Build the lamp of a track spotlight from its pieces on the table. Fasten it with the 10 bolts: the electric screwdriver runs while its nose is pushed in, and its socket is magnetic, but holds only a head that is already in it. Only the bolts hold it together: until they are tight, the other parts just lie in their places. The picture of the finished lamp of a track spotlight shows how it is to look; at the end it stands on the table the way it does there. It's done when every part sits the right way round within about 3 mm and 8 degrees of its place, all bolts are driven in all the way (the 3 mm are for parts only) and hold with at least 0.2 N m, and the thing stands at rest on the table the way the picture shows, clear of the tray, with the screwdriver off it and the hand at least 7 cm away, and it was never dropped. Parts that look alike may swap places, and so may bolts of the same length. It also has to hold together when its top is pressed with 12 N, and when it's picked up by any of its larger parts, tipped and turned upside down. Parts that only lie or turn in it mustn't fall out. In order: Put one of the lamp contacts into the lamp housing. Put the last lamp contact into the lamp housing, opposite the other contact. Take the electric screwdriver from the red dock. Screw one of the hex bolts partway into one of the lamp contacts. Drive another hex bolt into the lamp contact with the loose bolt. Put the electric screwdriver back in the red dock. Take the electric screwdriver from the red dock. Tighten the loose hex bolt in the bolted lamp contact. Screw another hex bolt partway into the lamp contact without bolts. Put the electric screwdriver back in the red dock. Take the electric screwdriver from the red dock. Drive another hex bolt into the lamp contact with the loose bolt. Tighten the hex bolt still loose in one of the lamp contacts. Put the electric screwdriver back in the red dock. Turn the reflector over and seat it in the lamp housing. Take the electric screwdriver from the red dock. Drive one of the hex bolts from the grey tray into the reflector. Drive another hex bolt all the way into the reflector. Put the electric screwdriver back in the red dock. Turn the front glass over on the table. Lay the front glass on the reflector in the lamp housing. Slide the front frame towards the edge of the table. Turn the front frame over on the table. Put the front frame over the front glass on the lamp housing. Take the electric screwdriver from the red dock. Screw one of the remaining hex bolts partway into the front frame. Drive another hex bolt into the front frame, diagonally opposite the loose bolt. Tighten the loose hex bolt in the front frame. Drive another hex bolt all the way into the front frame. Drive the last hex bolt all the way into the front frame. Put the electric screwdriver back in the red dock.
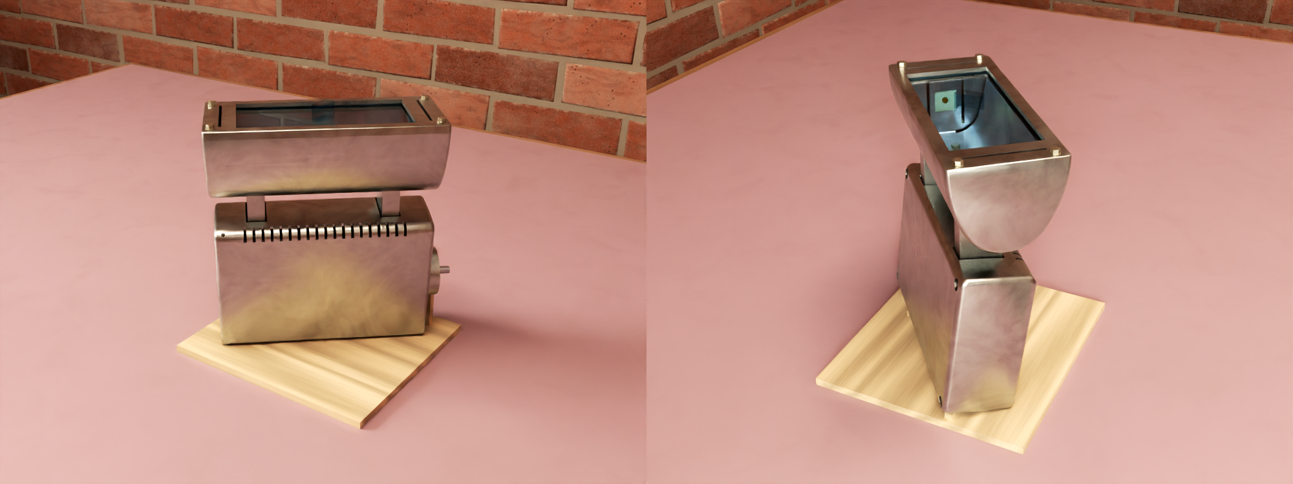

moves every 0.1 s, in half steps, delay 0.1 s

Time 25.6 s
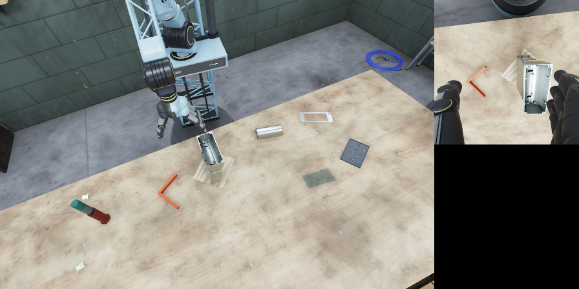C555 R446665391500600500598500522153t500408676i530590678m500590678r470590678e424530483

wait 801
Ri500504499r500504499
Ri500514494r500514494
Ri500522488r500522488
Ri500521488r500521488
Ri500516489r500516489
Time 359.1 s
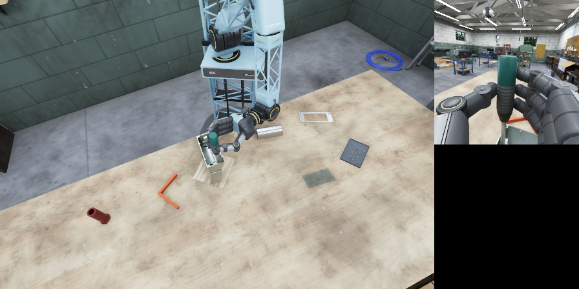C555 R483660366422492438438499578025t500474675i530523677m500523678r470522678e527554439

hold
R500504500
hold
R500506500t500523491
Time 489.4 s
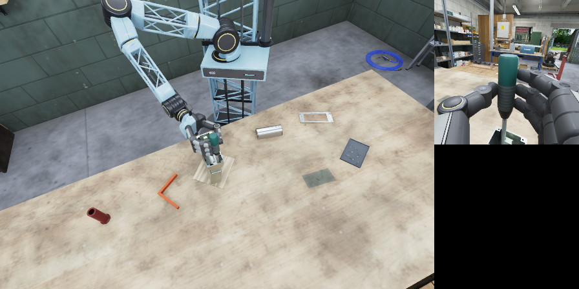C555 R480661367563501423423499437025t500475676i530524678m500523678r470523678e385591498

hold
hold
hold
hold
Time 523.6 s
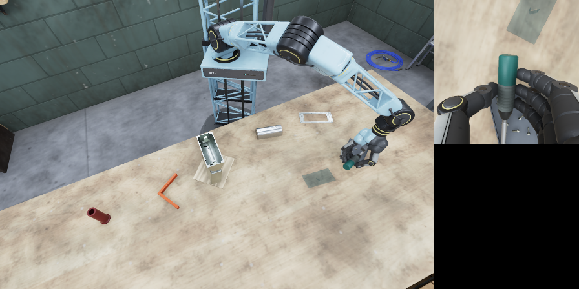C555 R637725375479596483439500579026t500475676i530524678m500524678r470523678e558600422

R496490498
R493488498499500501500
R492488497
R492490497
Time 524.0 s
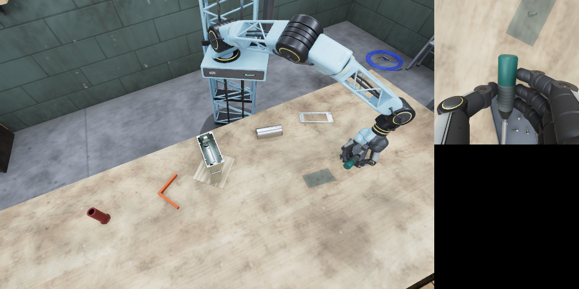C555 R636723375478596483439500579026t500475676i530523677m500523678r470524679e558598422

R492490497
R492488497499500501500
R493488498
R493488498499500501500
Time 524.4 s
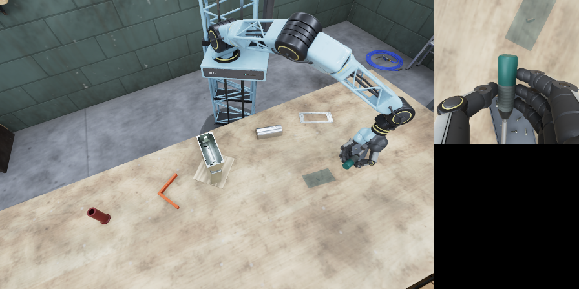C555 R634721374477596482439500579026t500475676i530523677m500523678r470524679e557597422

R493490498498500504500
R493490498
R494490500499500501500
R490488498499502501500
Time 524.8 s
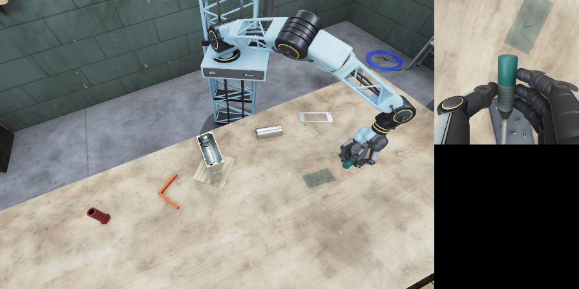C555 R633719373475595481439500579026t500475676i530523677m500523678r470524679e557595423

R490490498
R492494497499500501500
R490492498
R490490498499500501500
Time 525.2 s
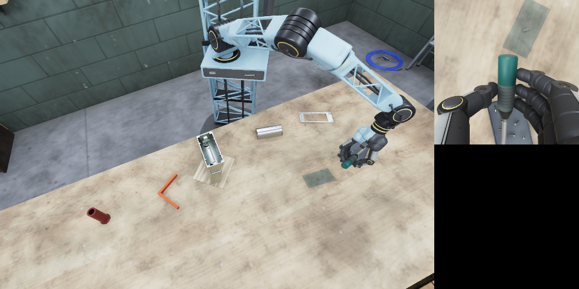C555 R631718373474595480439500579026t500475676i530523677m500523678r470524679e556594423

R492492497
R494496497
R497496497
Ri500485495
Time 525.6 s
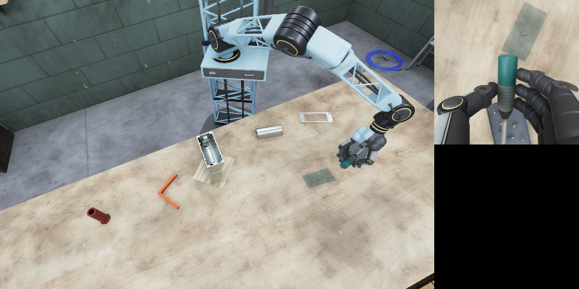C555 R630717372474594480439500579026t500475676i530523677m500523678r470524679e555593423

hold
R499498501
hold
hold
hold
hold
Rr500486496
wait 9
Ri500486495
Rr500486495
hold
hold
hold
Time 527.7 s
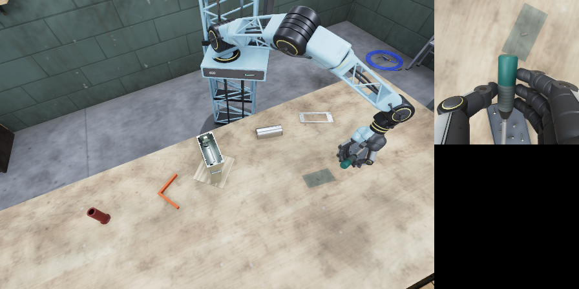C555 R629717372474594480439500579026t500475676i530523677m500523678r470523679e555593423

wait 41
Rr500485495
hold
hold
hold
hold
hold
hold
hold
hold
hold
hold
hold
hold
hold
hold
Ri500487496
hold
hold
Rm500486495
hold
hold
hold
hold
hold
hold
hold
hold
hold
hold
hold
hold
hold
hold
hold
Rr500485494
hold
